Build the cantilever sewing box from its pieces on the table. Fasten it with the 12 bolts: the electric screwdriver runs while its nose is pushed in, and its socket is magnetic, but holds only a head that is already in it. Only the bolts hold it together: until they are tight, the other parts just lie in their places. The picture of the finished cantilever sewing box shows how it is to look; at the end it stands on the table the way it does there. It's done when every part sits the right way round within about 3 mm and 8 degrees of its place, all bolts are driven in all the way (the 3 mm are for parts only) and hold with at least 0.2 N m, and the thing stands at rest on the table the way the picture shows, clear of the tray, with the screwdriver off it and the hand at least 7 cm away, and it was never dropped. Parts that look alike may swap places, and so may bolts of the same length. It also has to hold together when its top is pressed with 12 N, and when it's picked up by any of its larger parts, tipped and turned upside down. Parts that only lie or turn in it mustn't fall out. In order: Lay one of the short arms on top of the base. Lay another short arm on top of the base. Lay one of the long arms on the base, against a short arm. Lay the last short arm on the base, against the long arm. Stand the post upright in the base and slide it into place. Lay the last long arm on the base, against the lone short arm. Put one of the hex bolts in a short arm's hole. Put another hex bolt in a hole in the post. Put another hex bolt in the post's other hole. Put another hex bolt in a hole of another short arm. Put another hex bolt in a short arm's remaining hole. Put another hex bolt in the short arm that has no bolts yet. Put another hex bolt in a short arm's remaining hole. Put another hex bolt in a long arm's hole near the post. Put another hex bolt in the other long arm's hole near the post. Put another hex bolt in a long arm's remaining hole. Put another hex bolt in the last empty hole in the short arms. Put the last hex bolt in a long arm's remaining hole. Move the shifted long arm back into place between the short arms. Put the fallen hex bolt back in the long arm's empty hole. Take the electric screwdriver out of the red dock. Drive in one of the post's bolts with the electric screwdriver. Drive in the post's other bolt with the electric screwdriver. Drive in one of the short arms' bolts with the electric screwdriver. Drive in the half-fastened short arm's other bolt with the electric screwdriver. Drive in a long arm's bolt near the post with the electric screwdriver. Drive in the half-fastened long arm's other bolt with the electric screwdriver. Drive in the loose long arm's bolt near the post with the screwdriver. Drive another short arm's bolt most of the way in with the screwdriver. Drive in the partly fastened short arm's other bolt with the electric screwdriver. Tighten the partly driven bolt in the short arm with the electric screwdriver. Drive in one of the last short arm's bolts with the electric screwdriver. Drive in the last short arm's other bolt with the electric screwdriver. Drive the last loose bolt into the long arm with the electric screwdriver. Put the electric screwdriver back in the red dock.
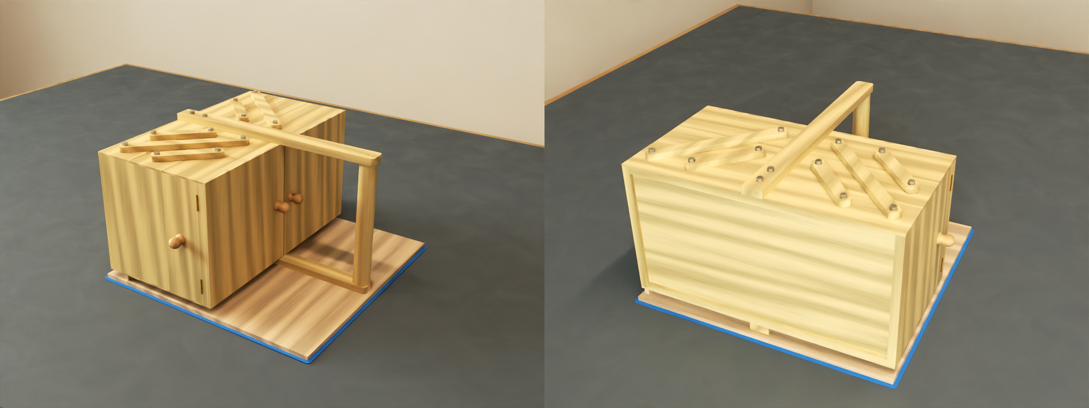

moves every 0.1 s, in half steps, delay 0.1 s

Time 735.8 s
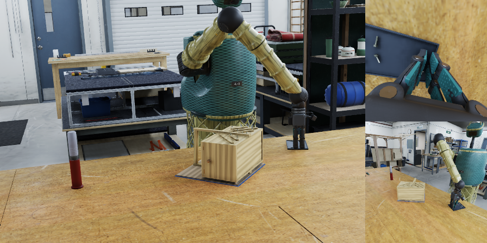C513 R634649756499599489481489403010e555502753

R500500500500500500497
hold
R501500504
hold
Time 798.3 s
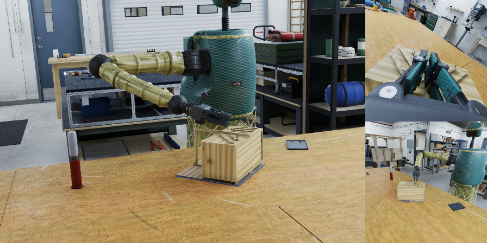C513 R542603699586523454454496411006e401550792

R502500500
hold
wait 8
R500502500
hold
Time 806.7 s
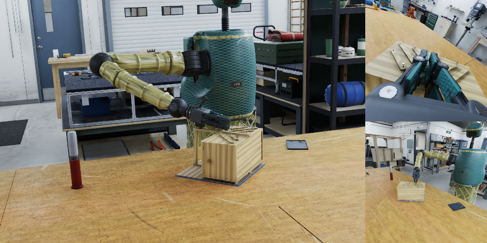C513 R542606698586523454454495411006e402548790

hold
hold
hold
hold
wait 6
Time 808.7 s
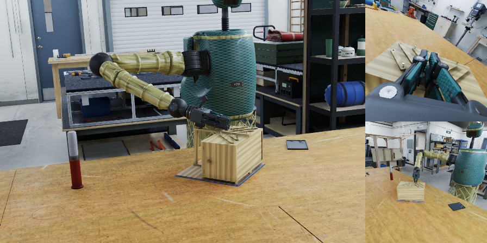C513 R542606698586523454454495411006e402548790

hold
hold
hold
hold
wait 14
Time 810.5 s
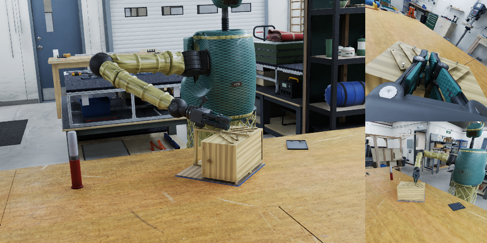C513 R542606698586523454454495411006e402548790

hold
hold
hold
hold
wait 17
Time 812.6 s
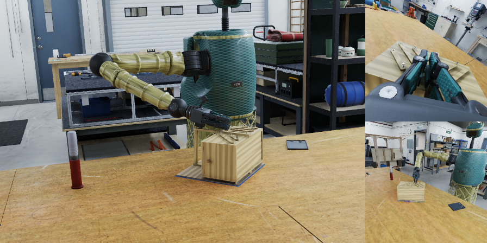C513 R542606698586523454454495411006e402548790

hold
hold
hold
hold
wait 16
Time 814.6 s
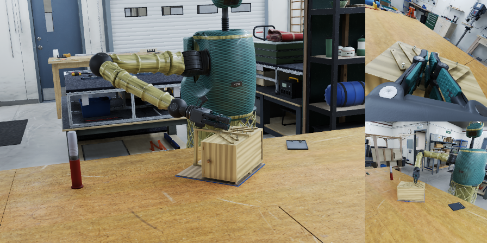C513 R542606698586523454454495411006e402548790

R502502500500500500515
R502502500500500500507
hold
hold
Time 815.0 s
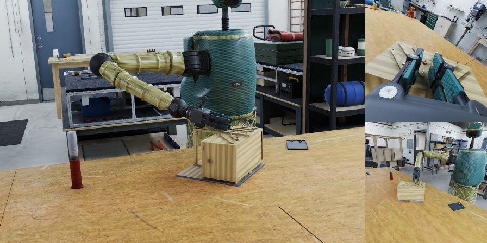C513 R542606698586523454454495411021e402548790

hold
hold
R502496502
R502492500
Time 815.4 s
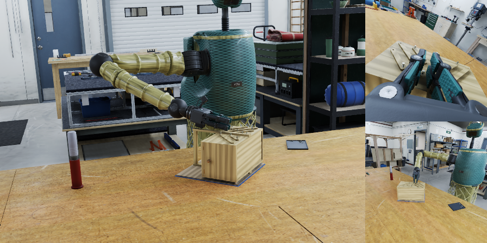C513 R542606698586523454454495411013e402548790

R502488500502500500500
R506484499506502501500
R515476496508502499500
R521474493514504500500e510486487
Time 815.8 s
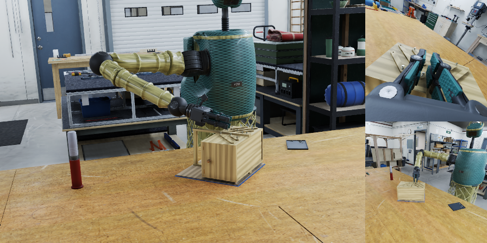C513 R543604698586524454454497411013e402546790

R530474490522506501500
R536478491528508502500
R541484491532510502500
R545488494532512500500e529484467
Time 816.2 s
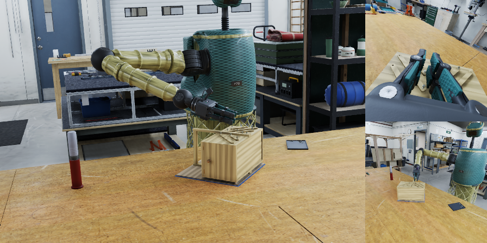C513 R548599696584530455450510414013e406540785

R545492494534514500500e529492465
R541494493534514500500
R543494496532514502500
R544496500532516502500
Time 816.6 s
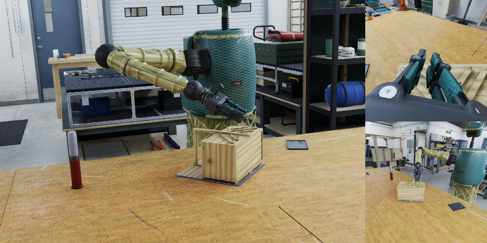C513 R557597694580542456442531424013e413536778

R544498500532516502500
R542498500532516502500
R542498502532518502500e539486467
R542500506530520502500
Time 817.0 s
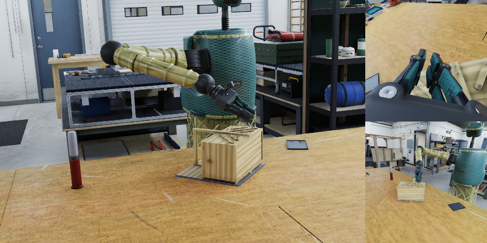C513 R567597694574553459434546441013e421532770

R539502509530520502504
R541500511530520504500
R543500514528520504500
R543500514528522504500
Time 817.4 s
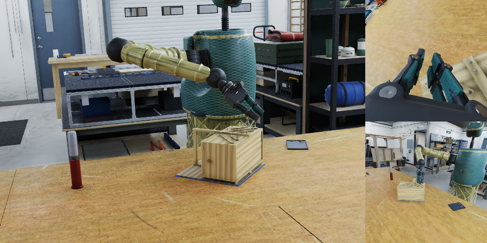C513 R575597696567564462426556463017e430529763

R540500515528524504500e546482472
R540502517528524504500
R540504521526524503500
R539504523526524505500
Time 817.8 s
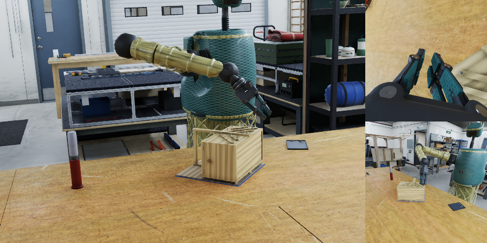C513 R584598699559573465420559489017e440525757

R537510525526526505504
R537516527524526505500e552486475
R534522531524526505500
R534526533523526507500
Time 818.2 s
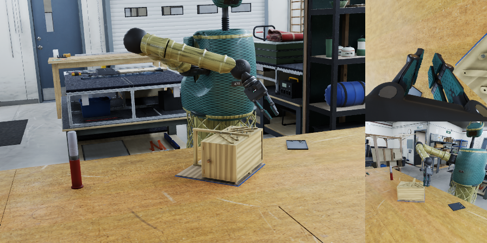C513 R592600704550581469419556515021e451520752

R536528531521528507500
R536528531521528507500e559492478
R534528533521528507506
R534528535519530507500
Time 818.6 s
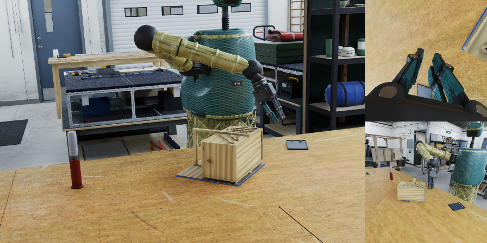C513 R599606711541588474422548540021e464517747

R535526537519530509500e565492480
R535528541519530509500
R535530543517530508500
R532532547517530510500
